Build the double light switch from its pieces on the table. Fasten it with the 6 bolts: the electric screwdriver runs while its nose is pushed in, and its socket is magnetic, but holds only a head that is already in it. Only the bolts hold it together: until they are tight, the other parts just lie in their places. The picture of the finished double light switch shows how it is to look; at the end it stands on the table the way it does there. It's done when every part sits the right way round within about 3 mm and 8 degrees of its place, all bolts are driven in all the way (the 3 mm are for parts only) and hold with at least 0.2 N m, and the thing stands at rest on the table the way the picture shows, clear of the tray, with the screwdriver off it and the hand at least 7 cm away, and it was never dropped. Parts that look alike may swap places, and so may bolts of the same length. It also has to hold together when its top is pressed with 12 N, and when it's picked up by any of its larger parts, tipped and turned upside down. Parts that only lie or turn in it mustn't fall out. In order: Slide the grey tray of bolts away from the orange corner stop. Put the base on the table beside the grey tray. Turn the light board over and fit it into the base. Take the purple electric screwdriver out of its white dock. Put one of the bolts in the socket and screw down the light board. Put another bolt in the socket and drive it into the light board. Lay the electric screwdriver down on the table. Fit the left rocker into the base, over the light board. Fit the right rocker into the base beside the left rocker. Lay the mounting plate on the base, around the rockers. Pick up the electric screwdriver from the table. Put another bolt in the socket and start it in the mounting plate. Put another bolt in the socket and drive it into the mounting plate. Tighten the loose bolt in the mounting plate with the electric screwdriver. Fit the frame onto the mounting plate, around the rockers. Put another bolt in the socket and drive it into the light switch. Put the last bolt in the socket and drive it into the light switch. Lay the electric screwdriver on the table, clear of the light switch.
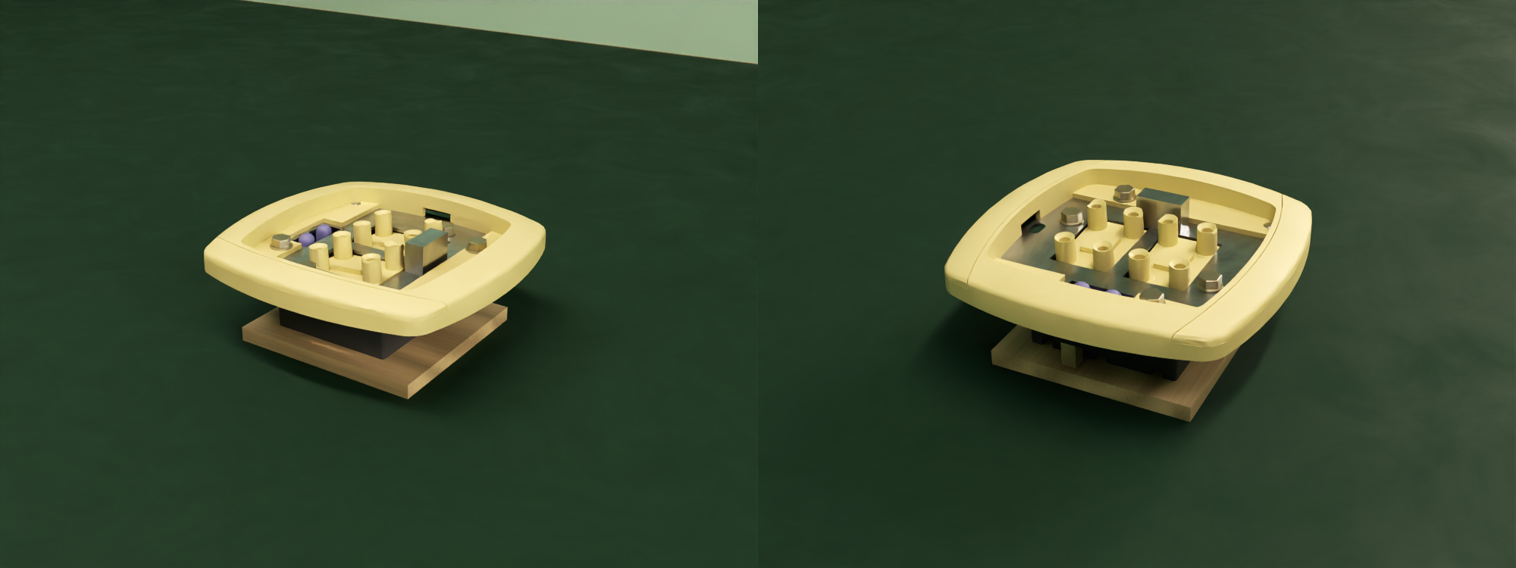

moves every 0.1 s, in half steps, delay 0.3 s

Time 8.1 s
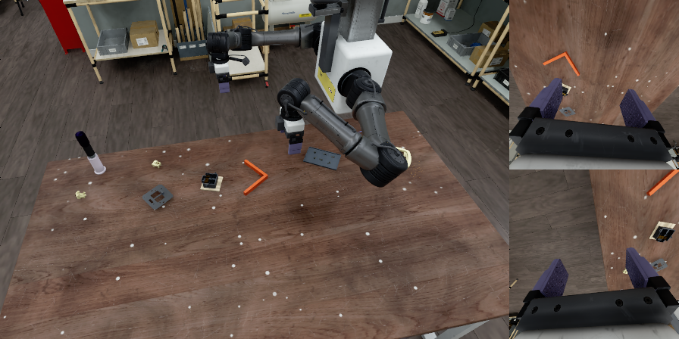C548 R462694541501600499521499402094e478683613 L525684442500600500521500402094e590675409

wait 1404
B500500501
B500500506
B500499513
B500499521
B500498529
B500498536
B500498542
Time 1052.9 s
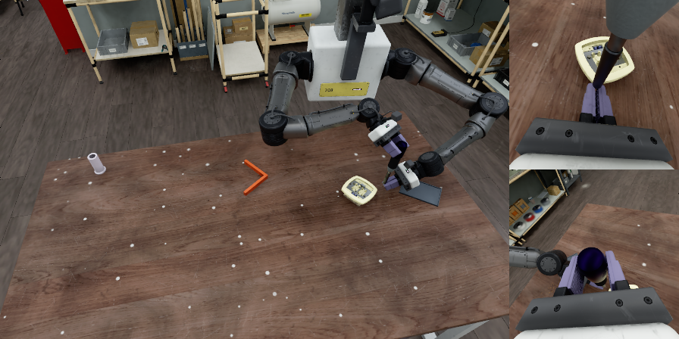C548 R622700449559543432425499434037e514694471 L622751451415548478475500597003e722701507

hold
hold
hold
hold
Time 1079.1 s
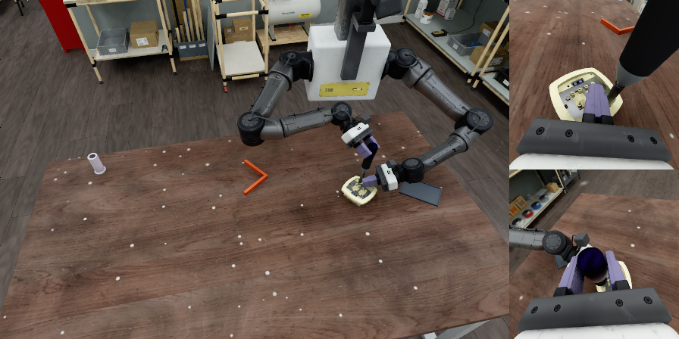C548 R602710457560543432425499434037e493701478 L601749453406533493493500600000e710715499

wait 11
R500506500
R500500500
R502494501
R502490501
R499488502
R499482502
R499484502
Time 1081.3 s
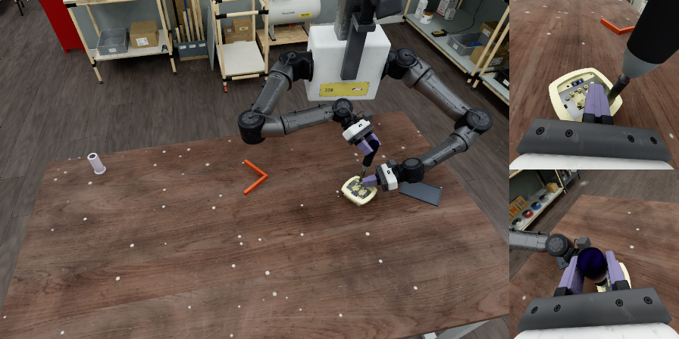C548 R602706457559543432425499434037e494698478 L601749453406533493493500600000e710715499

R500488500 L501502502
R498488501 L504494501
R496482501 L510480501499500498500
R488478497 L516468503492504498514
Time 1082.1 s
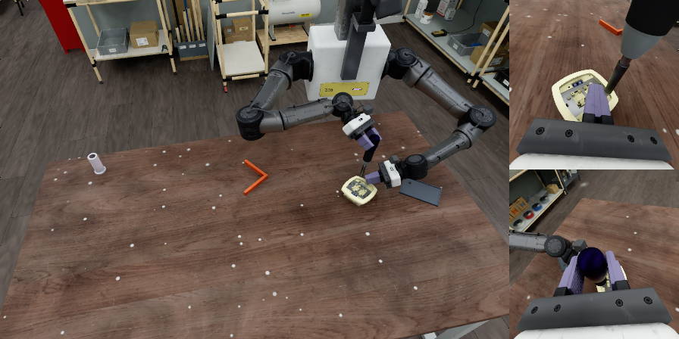C548 R599699457559543432425499434037e491693479 L604743453407535494496506600001e713710500

R437496486498504499500 L521504508449534489500
R437498486498504499500 L521506508446536491500e505500504
R437498486500504500500 L523508507446536491500
R437496486500504500500 L521508506448538491500
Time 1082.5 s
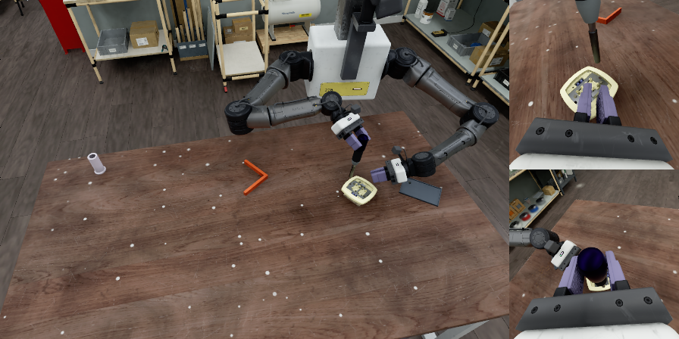C548 R587698454557543430423499437037e479692486 L610742455409541502520539590012e715711502

R436496485500504500500 L521508508448538491500
R437498486500504500500 L521508508448540493500
R446498486500504500500 L521508508450540494500
R457500490 L521508508452540492500
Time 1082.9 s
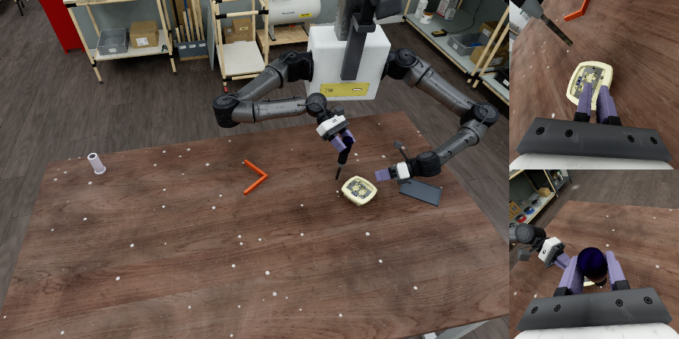C548 R573697451555543428421499439037e467691495 L615744456413549509545567559012e716711503

R471500494500502500500 L523506507452542492500e502492501
R485498496 L523506507452544494500
R494498498 L523508507454546495500
L523510507456546495500
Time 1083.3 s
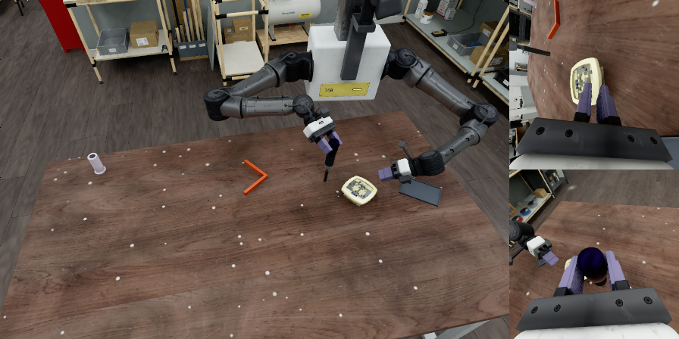C548 R563698449553543427420499441037e460690503 L619746457420558515560579514012e717711504

L521508506456546495500
L521506506456548495500
L523504507457548496500e502490499
L523504507459550496500
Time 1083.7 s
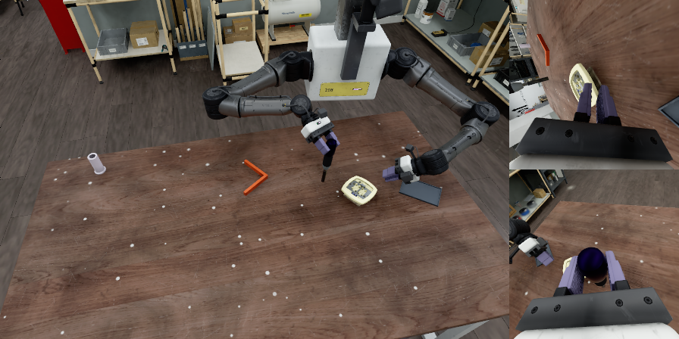C548 R562697449553543427419499441037e460690504 L624747458429567520559573466012e717711505

L524502505460550495500
L523502507462552495500
L523502507464554496500
L523502507464554496500
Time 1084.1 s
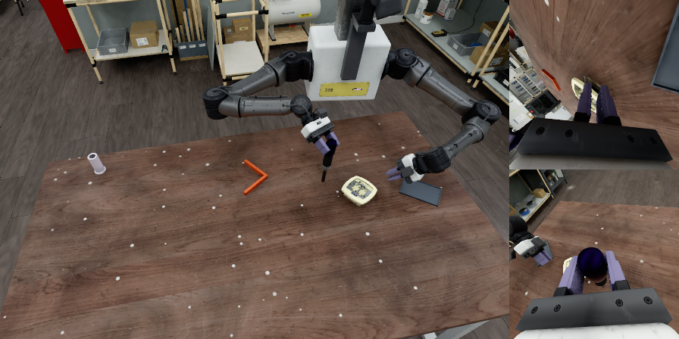C548 R562698449553543427419499441037e460690504 L629747459439576522540554426012e718710505

L523502507464554496500e504486501
L525502507468554495500
L526502505471556494500
L526504505471558494500
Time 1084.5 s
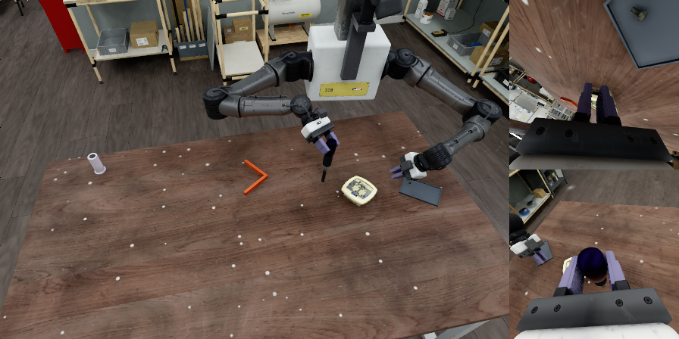C548 R562697449553543427419499441037e460690504 L633747460451584523506529404012e718708505

L526504505473558494500
L525504507474560495500
L525502507477560493500
L526502505478560491500
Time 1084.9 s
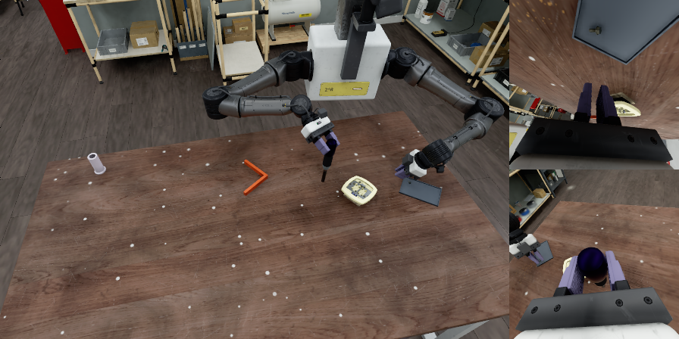C548 R562697449553543427419499441037e460690504 L638748462465591522465508407012e719707505

L526504505479562492500e504486499
L526506505484562491500
L526510505486562492500
L526514505486560490500
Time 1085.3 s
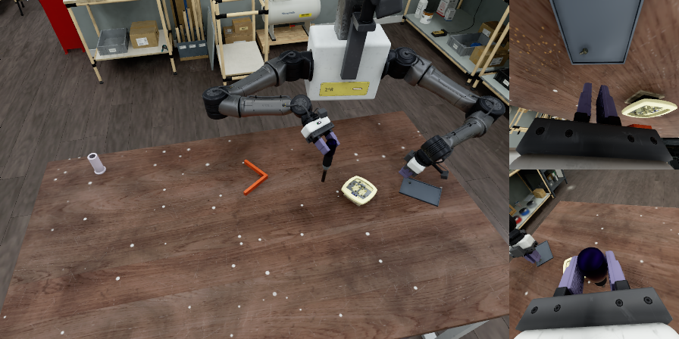C548 R562698449553543427419499441037e460690504 L644748464479596519426497432012e720705506

L524520505488552490500
L518520503492542493500
L512516501495528494500
L506508500499516498500
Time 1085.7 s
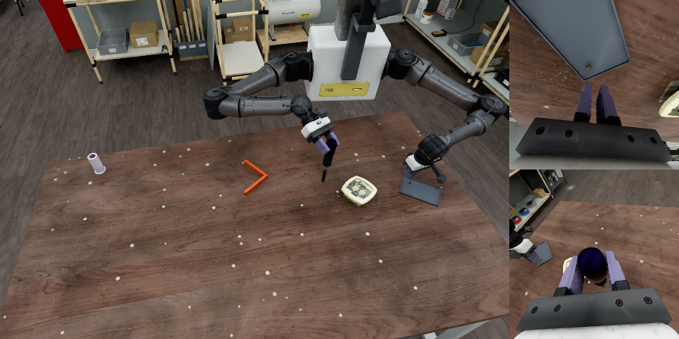C548 R562697449553543427419499441037e460690504 L649751466494599515404499470012e720704506

L502502501
hold
L500500500
hold
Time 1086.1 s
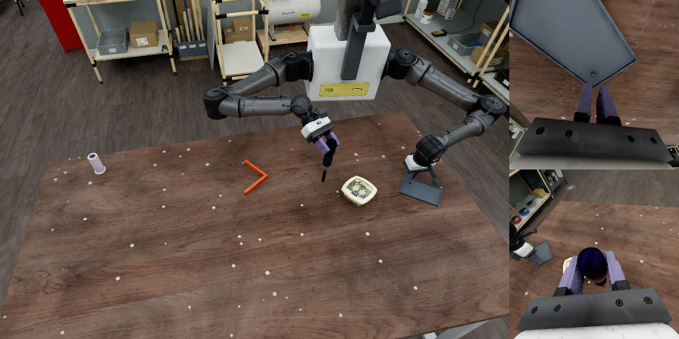C548 R562697449553543427419499441037e460690504 L651754467498599513401500485012e721705506

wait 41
L500502500
L502510501500502500500
L504518501501504498500
L506524502498504499500
L504526501498504499500
L504522501500502500500
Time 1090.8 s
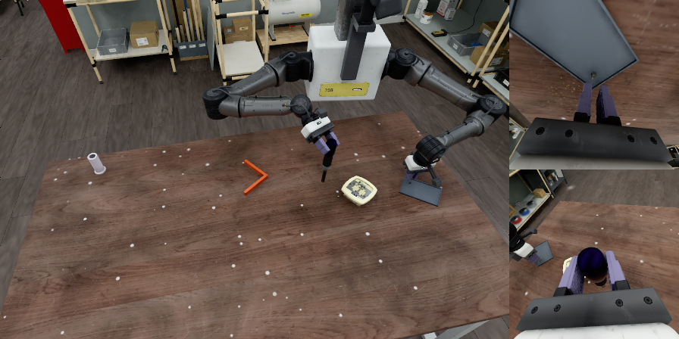C548 R562697449553543427419499441037e460690504 L651755467498599514401500485012e721705507

L500514500
L499510502
L499506502
L500504500
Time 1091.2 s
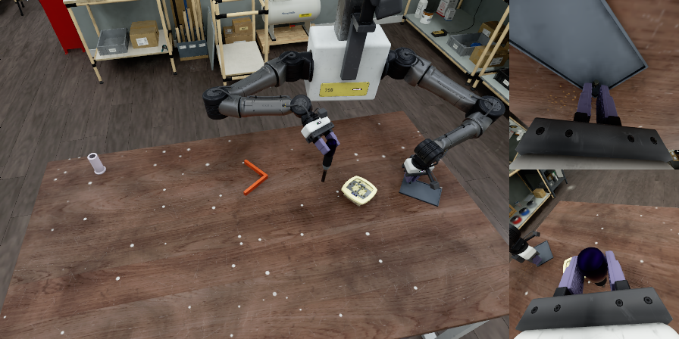C548 R562698449553543427419499441037e460690504 L652760467499599513401501488012e721707507

L500500500500500500497
L498500499
hold
hold
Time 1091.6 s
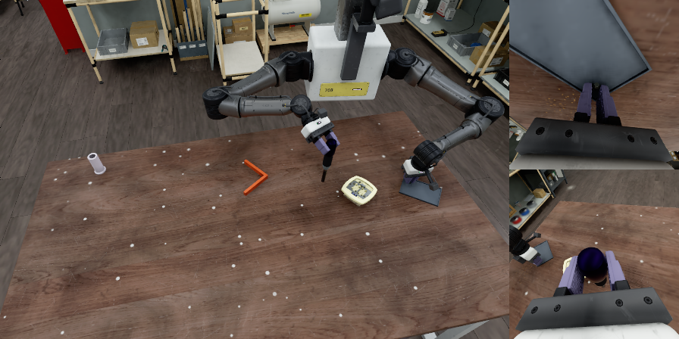C548 R562698449553543427419499441037e460690504 L652761468499599513401501488012e721708507

L500500500500500500497
hold
hold
hold
